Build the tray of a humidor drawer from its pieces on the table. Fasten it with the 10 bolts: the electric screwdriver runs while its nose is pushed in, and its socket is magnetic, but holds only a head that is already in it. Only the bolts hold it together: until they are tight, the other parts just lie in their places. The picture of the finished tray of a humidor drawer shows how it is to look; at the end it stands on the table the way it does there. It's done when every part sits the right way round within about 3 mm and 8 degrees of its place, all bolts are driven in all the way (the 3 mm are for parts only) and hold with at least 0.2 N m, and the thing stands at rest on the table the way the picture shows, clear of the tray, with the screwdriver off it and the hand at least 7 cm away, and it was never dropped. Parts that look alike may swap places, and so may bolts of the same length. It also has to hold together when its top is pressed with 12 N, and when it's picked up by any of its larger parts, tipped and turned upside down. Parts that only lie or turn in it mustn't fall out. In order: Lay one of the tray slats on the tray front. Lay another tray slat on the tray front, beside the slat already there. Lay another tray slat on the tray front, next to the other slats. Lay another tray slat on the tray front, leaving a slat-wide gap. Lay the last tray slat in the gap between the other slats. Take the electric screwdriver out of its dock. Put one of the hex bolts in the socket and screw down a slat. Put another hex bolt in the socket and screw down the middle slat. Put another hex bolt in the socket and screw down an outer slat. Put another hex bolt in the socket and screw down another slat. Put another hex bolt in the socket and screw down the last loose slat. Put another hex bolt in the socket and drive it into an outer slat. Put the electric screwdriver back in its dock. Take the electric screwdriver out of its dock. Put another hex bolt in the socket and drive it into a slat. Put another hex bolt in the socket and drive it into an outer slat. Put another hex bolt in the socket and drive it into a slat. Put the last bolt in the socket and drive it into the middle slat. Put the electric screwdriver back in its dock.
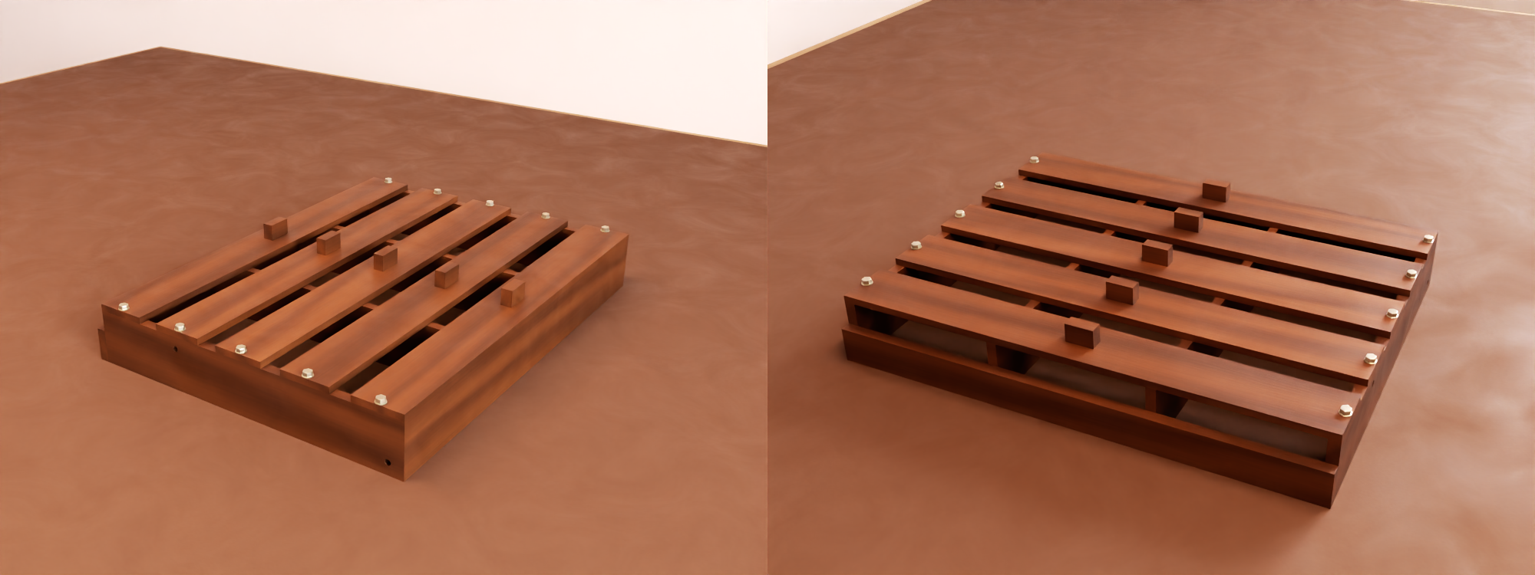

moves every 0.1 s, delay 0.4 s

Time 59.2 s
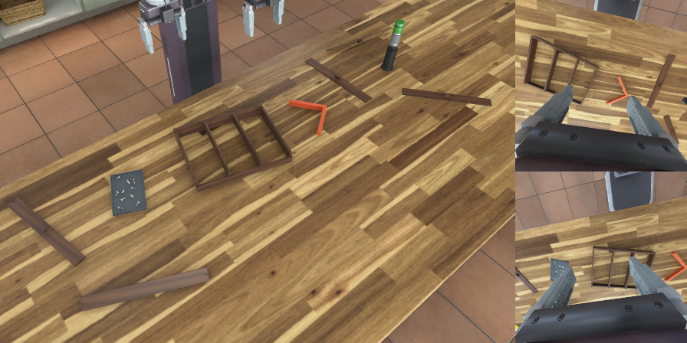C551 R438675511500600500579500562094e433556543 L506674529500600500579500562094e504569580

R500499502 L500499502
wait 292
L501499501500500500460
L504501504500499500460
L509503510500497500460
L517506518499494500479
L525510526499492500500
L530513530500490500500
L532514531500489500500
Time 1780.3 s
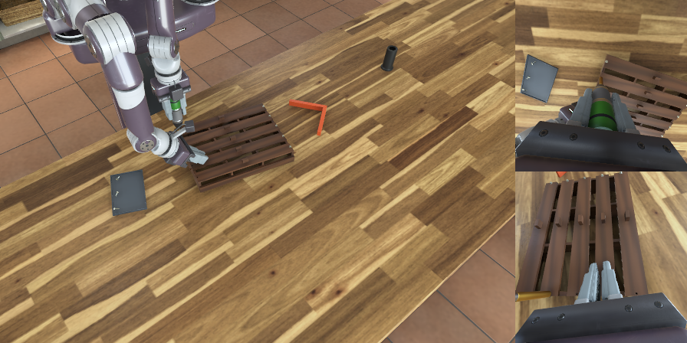C551 R461741462558574534552499414010e423629448 L442714481500600500586500552033e446590501

hold
hold
hold
hold
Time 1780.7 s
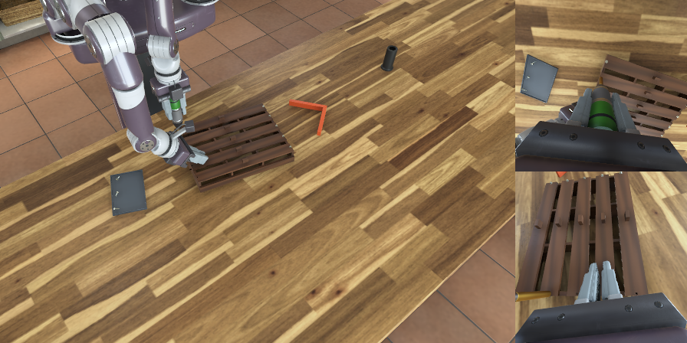C551 R461741462558574534552499414010e423629448 L442714481500600500586500552033e446590501

hold
hold
hold
hold
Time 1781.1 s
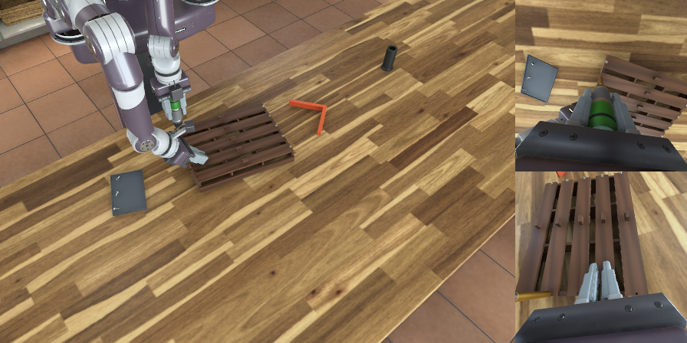C551 R461741462558574534552499414010e423629448 L442714481500600500586500552033e446590501

hold
hold
hold
hold
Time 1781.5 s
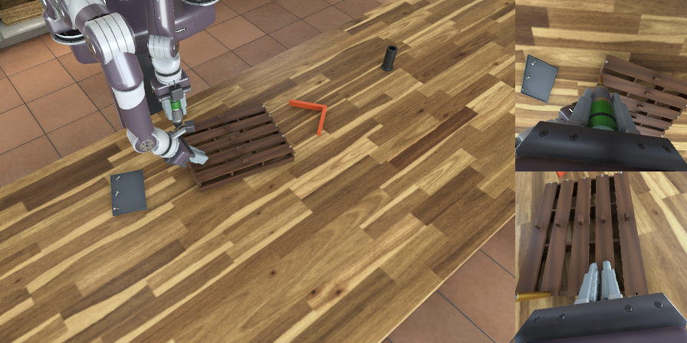C551 R461741462558574534552499414010e423629448 L442714481500600500586500552033e446590501

hold
hold
hold
hold
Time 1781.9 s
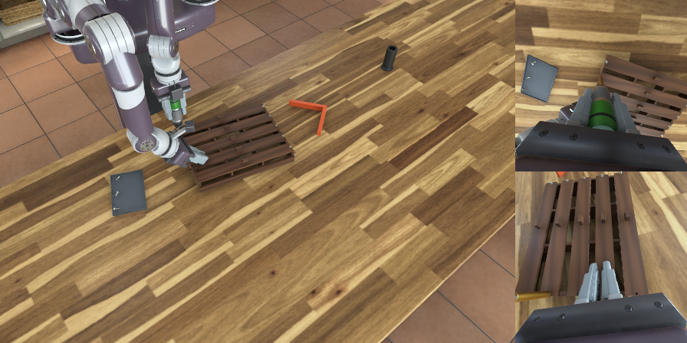C551 R461741462558574534552499414010e423629448 L442714481500600500586500552033e446590501

hold
hold
hold
hold
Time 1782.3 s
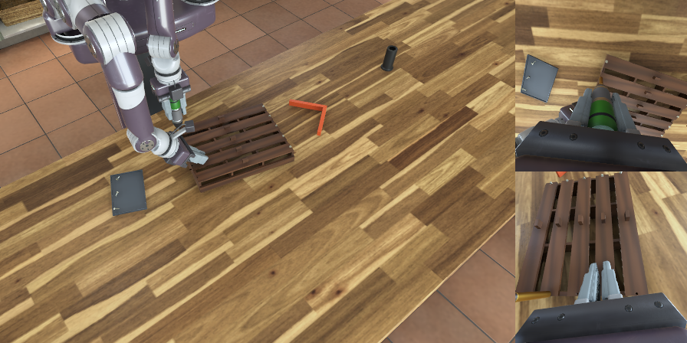C551 R461741462558574534552499414010e423629448 L442714481500600500586500552033e446590501

hold
hold
hold
hold
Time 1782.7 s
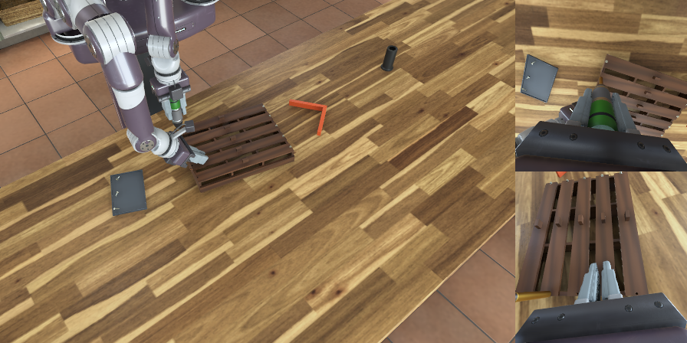C551 R461741462558574534552499414010e423629448 L442714481500600500586500552033e446590501

hold
hold
hold
hold
hold
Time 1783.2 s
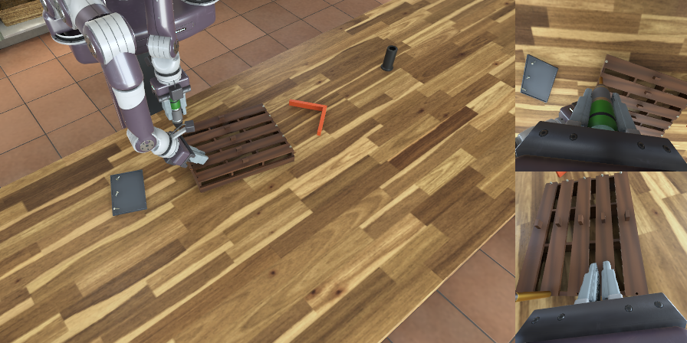C551 R461741462558574534552499414010e423629448 L442714481500600500586500552033e446590501

hold
hold
hold
hold
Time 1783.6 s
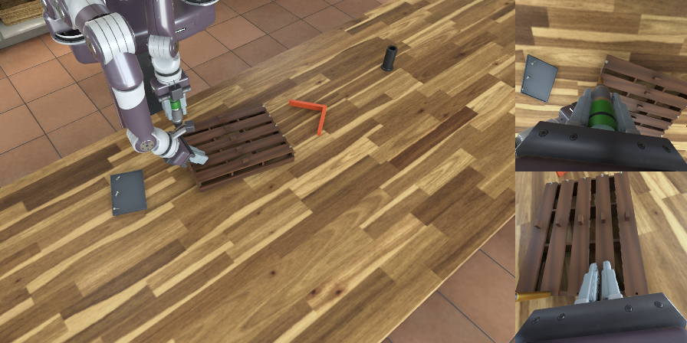C551 R461741462558574534552499414010e423629448 L442714481500600500586500552033e446590501

hold
hold
hold
hold
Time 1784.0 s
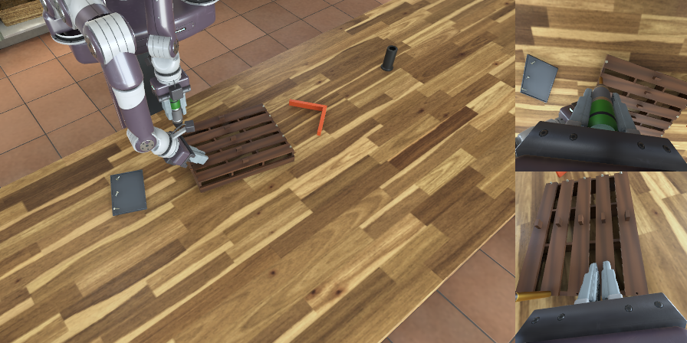C551 R461741462558574534552499414010e423629448 L442714481500600499585500552033e446590501

hold
hold
hold
hold
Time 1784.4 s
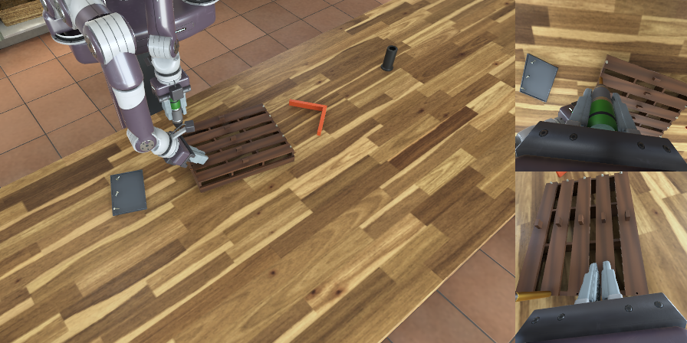C551 R461741462558574534552499414010e423629448 L442714481500600500585500553034e446590501

hold
hold
hold
hold
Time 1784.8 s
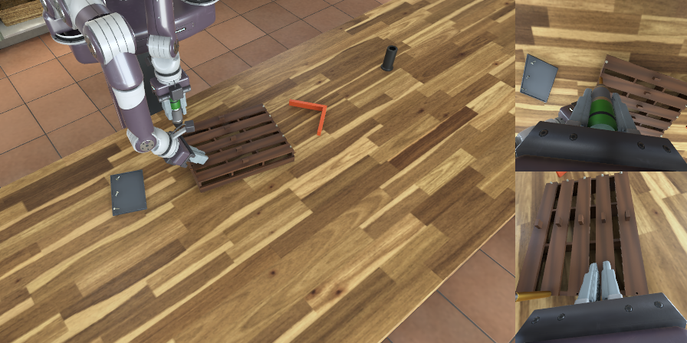C551 R461741462558574534552499414010e423629448 L442714481500600500585500552034e446590501

hold
hold
hold
hold
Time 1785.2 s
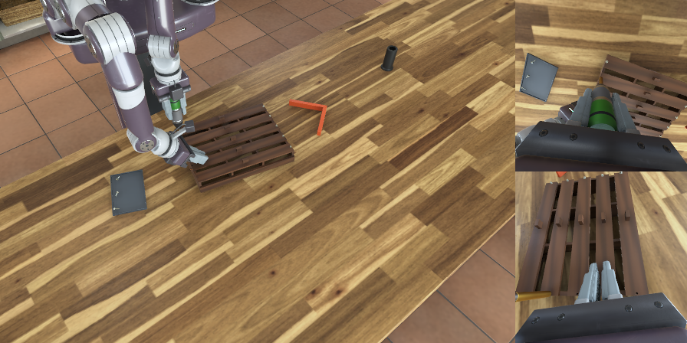C551 R461741462558574534552499414010e423629448 L442714481500600500585500553034e446590501

hold
hold
hold
hold
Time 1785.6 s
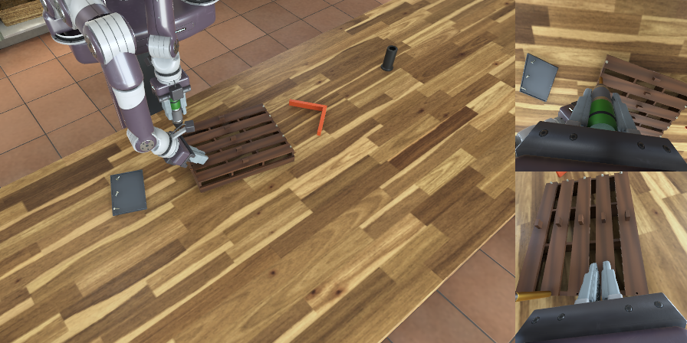C551 R461741462558574534552499414010e423629448 L442714481500600500585500553034e446590501

hold
hold
hold
hold
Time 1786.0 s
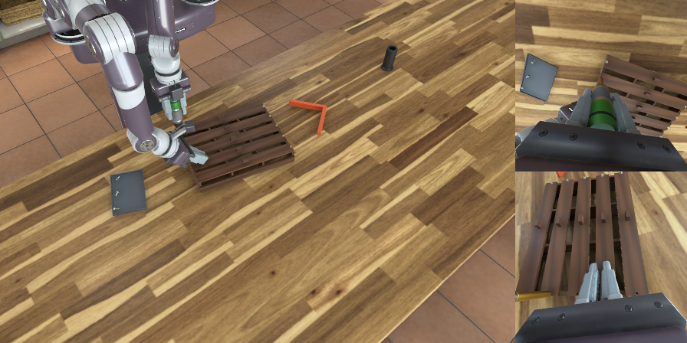C551 R461741462558574534552499414010e423629448 L442714481500600500585500553034e446590501

hold
hold
hold
hold
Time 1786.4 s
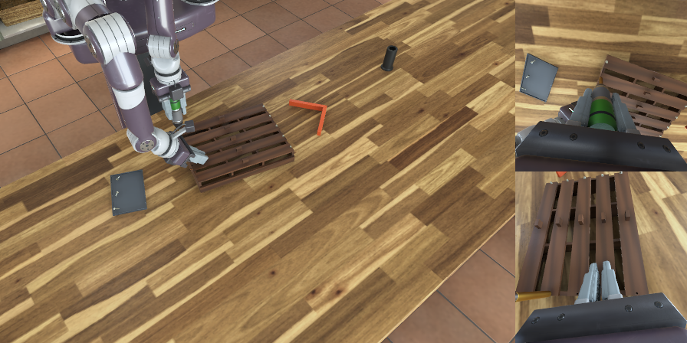C551 R461741462558574534552499414010e423629448 L442714481500600500585500553033e446590501

hold
hold
hold
hold
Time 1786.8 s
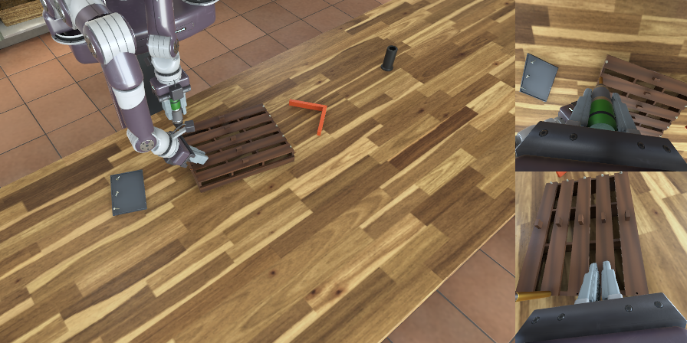C551 R461741462558574534552499414010e423629448 L442714481500600500585500553034e446590501

hold
hold
hold
hold
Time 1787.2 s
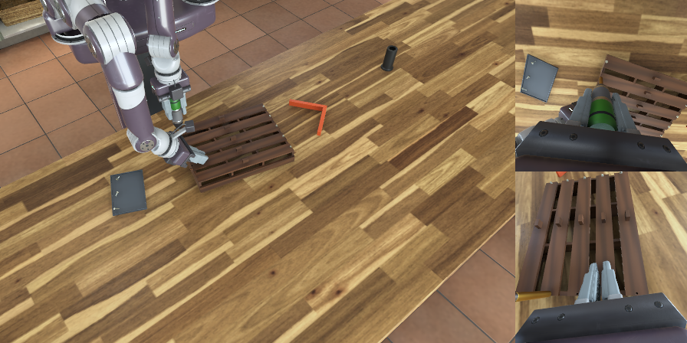C551 R461741462558574534552499414010e423629448 L442714481500600500585500552034e446590501

hold
hold
hold
hold
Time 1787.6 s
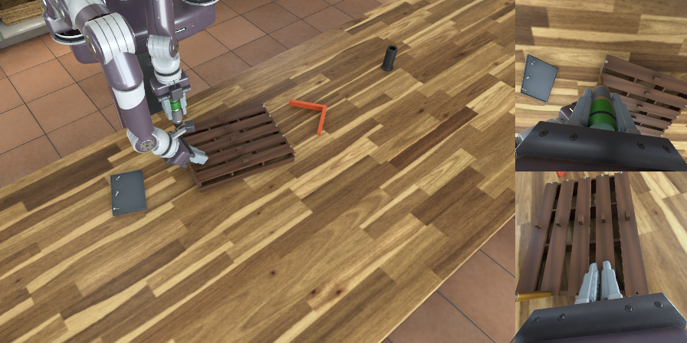C551 R461741462558574534552499414010e423629448 L442714481500600500586500552034e446590501

hold
hold
hold
hold
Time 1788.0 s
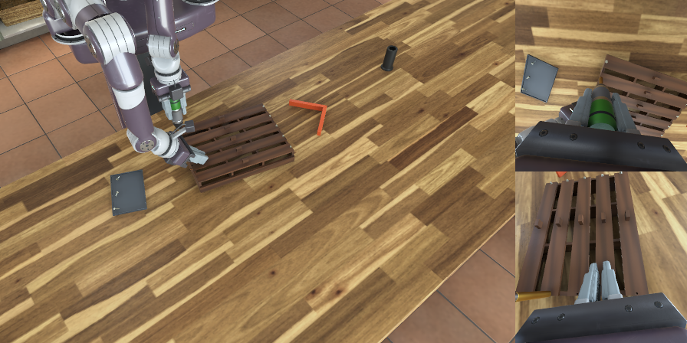C551 R461741462558574534552499414010e423629448 L442714481500600500586500552034e446590501

hold
hold
hold
hold
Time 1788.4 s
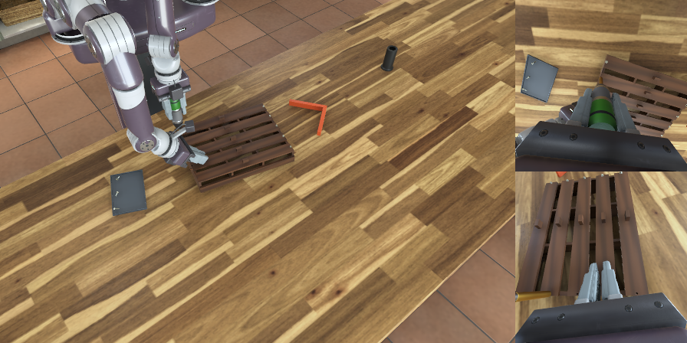C551 R461741462558574534552499414010e423629448 L442714481500600500586500552033e446590501

hold
hold
hold
hold
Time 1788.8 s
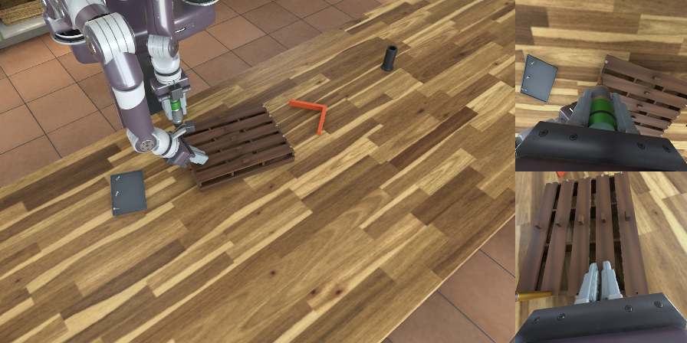C551 R461741462558574534552499414010e423629448 L442714481500600500586500552034e446590501

hold
hold
hold
hold
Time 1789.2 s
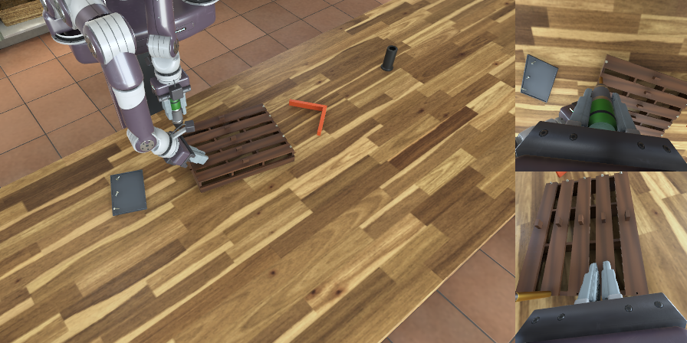C551 R461741462558574534552499414010e423629448 L442714481500600499586500552034e446590501

hold
hold
hold
hold
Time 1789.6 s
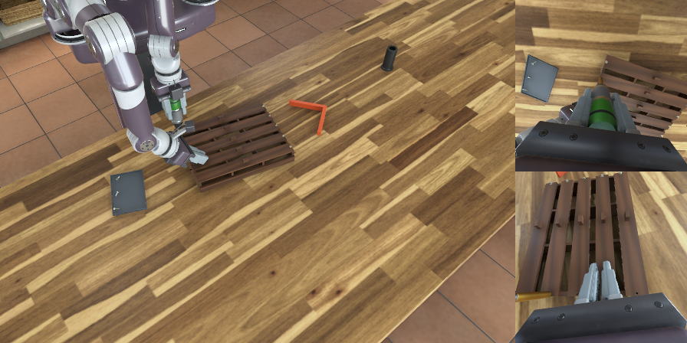C551 R461741462558574534552499414010e423629448 L442714481500600500586500552034e446590501

hold
hold
hold
hold
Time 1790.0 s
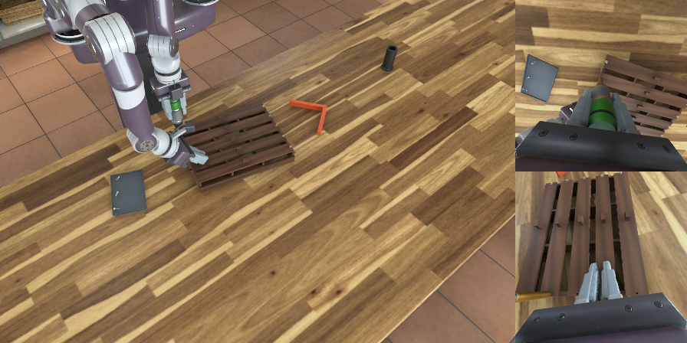C551 R461741462558574534552499414010e423629448 L442714481500600500586500552034e446590501

hold
hold
hold
hold
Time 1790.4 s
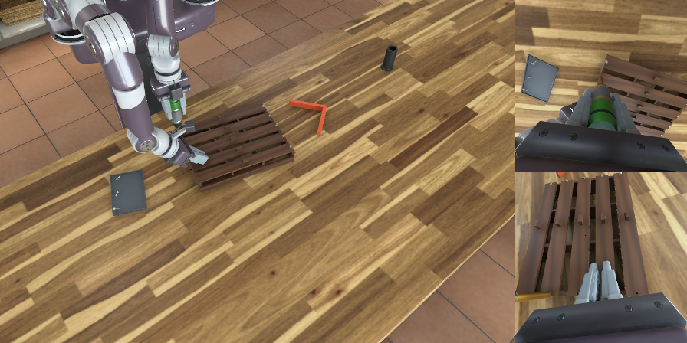C551 R461741462558574534552499414010e423629448 L442714481500600500586500552034e446590501

hold
hold
hold
hold
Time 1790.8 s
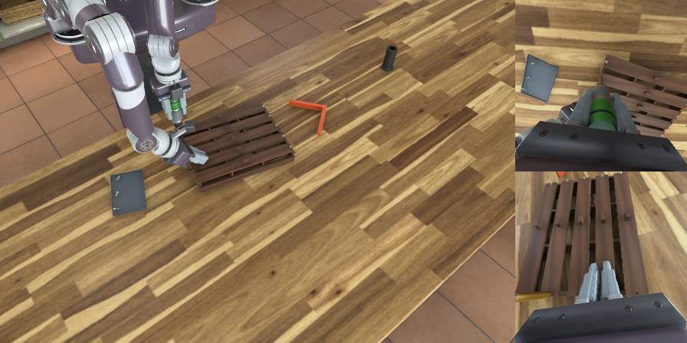C551 R461741462558574534552499414010e423629448 L442713481500600500586500552034e446590501

R500502502
hold
hold
hold
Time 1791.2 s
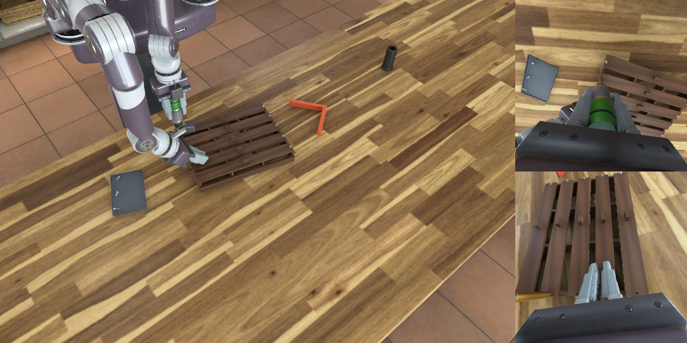C551 R462741462558574534551499414010e423629448 L442713481500600500586500552033e446590501

hold
hold
hold
hold
